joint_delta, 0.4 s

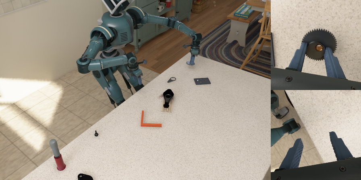R joints 75 74 -80 127 -90 77 -16, 362 -250 139, 5 23 -97, 93 -37 -4, 55. L joints 72 41 -76 71 -95 86 -123, 552 260 78, -4 -14 -99, -48 87 -11, 36. Torso joints 357. Base. Camera 1195 -1485 1199, -45 65 -61, 84 54 -4

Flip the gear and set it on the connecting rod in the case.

R469500522466586400358501 L460523562545605470604464 B500500500
